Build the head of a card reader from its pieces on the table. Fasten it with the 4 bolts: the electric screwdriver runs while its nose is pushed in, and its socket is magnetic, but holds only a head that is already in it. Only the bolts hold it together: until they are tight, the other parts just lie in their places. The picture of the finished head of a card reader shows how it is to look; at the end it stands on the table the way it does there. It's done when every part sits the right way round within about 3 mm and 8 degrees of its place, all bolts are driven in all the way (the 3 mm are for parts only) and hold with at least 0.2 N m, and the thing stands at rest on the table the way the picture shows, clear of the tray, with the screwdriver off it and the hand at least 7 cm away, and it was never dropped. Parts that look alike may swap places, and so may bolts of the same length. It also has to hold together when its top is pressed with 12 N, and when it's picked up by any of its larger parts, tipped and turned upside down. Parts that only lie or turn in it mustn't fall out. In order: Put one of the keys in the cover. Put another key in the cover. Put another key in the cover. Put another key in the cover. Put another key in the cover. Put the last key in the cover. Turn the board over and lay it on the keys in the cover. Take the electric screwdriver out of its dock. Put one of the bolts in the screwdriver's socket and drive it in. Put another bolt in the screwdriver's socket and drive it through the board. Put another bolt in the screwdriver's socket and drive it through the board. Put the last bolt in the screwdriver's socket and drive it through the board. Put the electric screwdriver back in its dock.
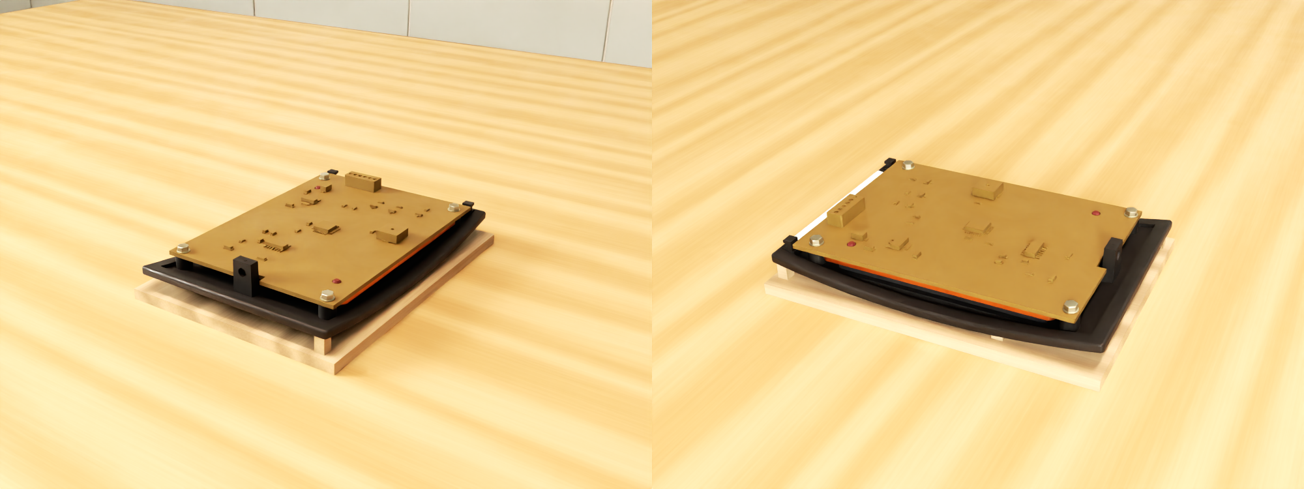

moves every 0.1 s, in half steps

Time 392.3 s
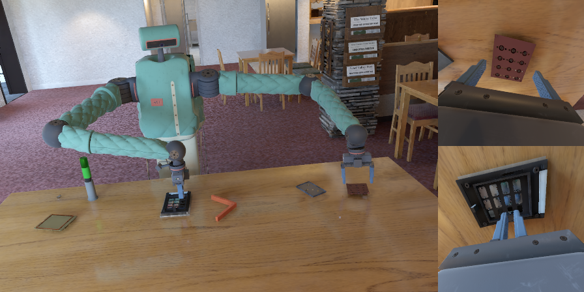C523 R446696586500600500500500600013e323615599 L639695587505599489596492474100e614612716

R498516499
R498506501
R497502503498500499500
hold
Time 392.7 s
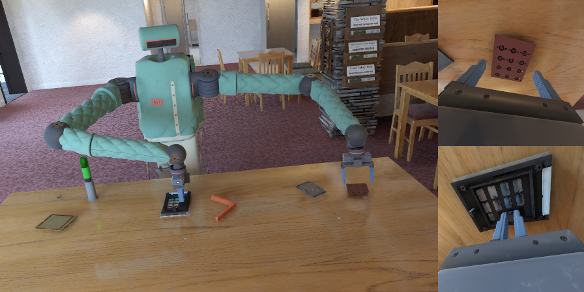C523 R446699586500600500502500600013e323617599 L639695587505599489596492474100e614612716

hold
hold
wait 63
R500500500
R500502500
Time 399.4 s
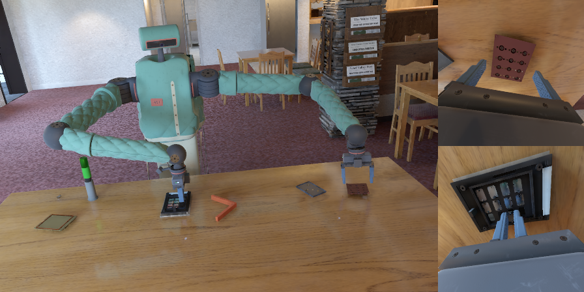C523 R446700586500600500502500600013e323617599 L639695587505599489596492474100e614612716

R499504502
R499506504
R499504502
R498502501
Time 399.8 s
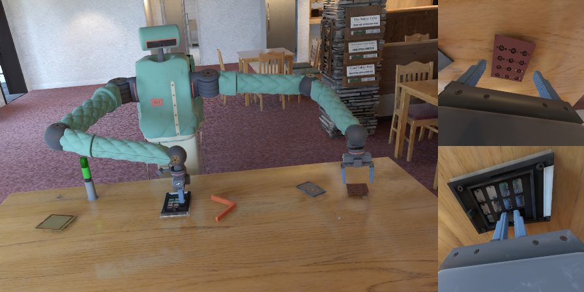C523 R447701586500600500502500600013e323618599 L639695587505599489596492474100e614612716

R498500501
hold
hold
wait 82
R498498501500500500514
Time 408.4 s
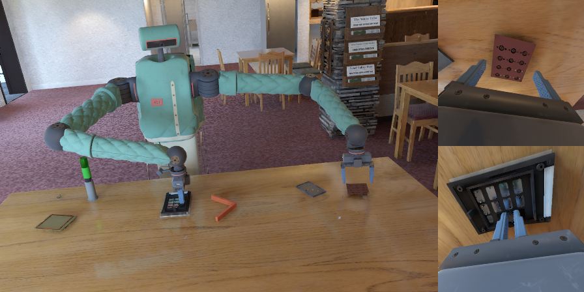C523 R446701586500600500502500600013e323618600 L639695587505599489596492474100e614612716

R498498501500500500504
hold
R499496502500500500495
hold
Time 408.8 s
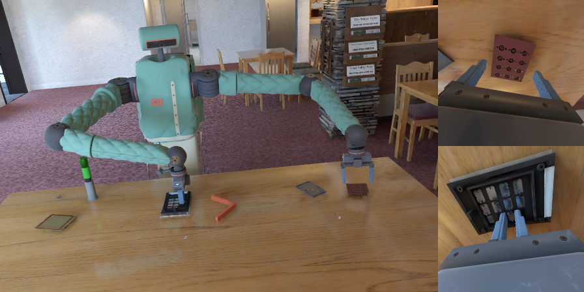C523 R446701586500600500502500600017e323618600 L639695587505599489596492474100e614612716

hold
R497498503501500498495
hold
R498498501
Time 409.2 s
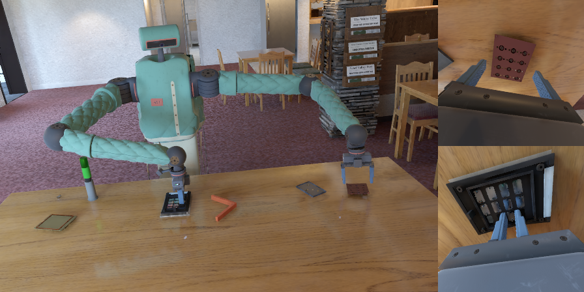C523 R446701586501600501502499600017e323618600 L639695587505599489596492474100e614612716

R498492501
R498484501
R488468499500498500500
R475450495500492500500
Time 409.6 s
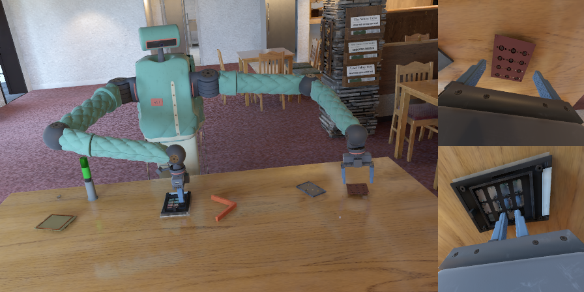C523 R446698586501600501501499600017e322617600 L639695587505599489596492474100e614612716

R451436488498488499500
R433432486498484499500
R417434486500482500500e436460521
R410442488502480501504 Le497508480
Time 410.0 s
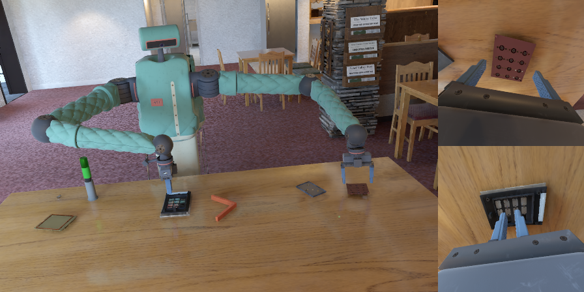C523 R432685583501600500490500600017e309608604 L638695587505599489596492474100e615613716

R405450491502480501500
R402452494500480500500
R397462497499480502500
R397464495499480502500
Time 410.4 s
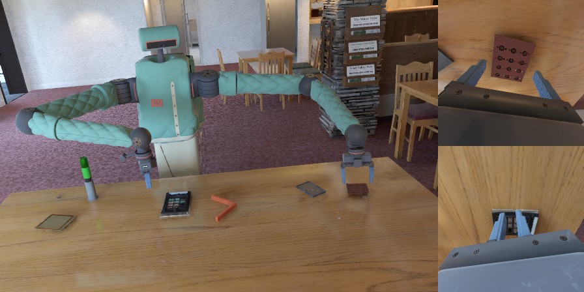C523 R412675581501600500475500597021e290602613 L638695587505599489596492474100e615612716

R397470495500482500500
R399470497500482500500
R398470499502480501500e435486552
R398472499502480501500
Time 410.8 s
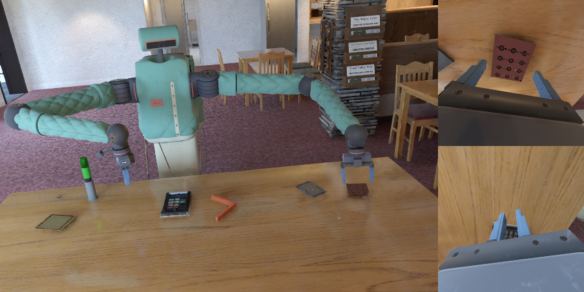C523 R390669580501600500461500592021e272599626 L639695587505599489596492474100e615612716

R394476500500480500500
R395480502499482502500
R396482505499482502500e444496563
R396484507500480500500 Le496512484
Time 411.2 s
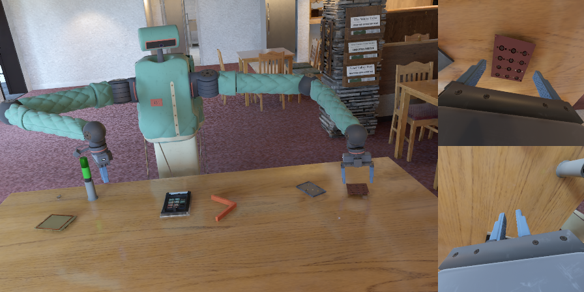C523 R367665580500600500448500586021e257598641 L638695587505599489596492474100e615613716

R396490507500480500500e447504566
R391490507500480500500
R388504513502480501500
R390500511500482500500
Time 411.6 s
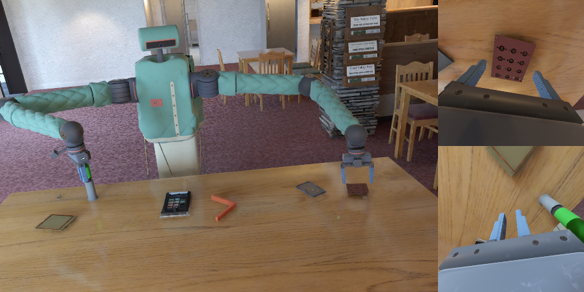C523 R344664582501600500436500577021e244599659 L638695588505599489596492474100e614613716

R389506517499482502500
R393508523499480502500e462506572
R397512524500480500500 Le498502485
R400520527500482500500e471508571
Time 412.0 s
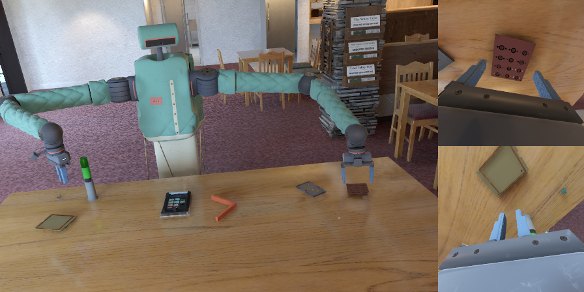C523 R322665585500600500426501567021e234601677 L639695587505599489596492475100e614611715

R400532535500480500500 Le497516489
R409528540500480500500
R413544547500480500500
R426548547499482502500
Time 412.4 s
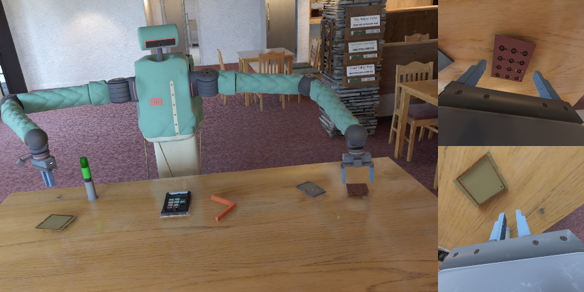C523 R302673594501600500416501555021e228604696 L638695587505599489596492474100e614613715

R433560551499480502500
R444570556500480500500
R458572558500482500500
R472572560500482500500
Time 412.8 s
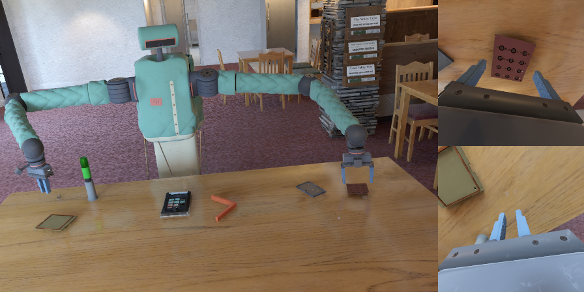C523 R290688605500600500409500542021e225606710 L638695587505599489596492474100e614613715

R485560550500486500500
R492542535500490500500
R497520518500494500500e499510502
R498506508
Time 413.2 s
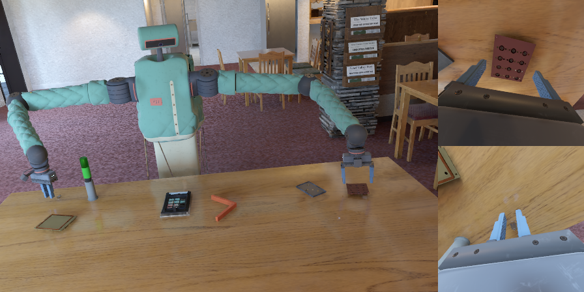C523 R288698613500600500406500535021e225607716 L638695587505599489596492474100e614613715

hold
hold
hold
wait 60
R501500504
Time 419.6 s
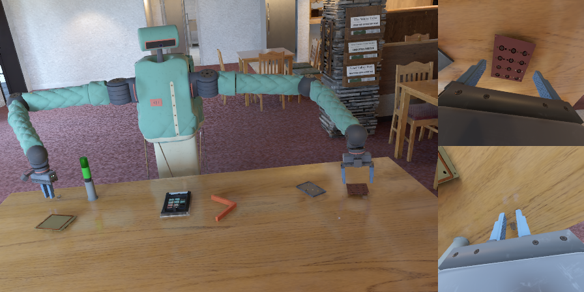C523 R287698613500600500406500535021e225607716 L639695587505599489596492474100e614614715

R503504511
R508508521
R515512534
R517516541
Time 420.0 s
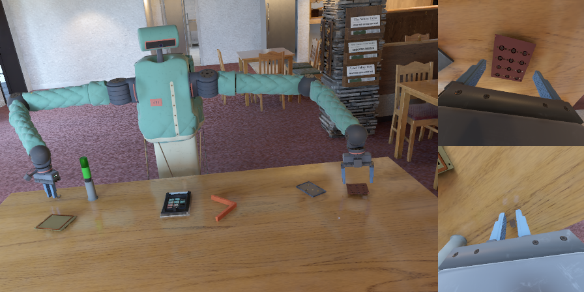C523 R290700617500600500406500535021e224607718 L638695587505599489596492474100e614614715

R516518538500498500500
R511514526
R506510514
R500506506
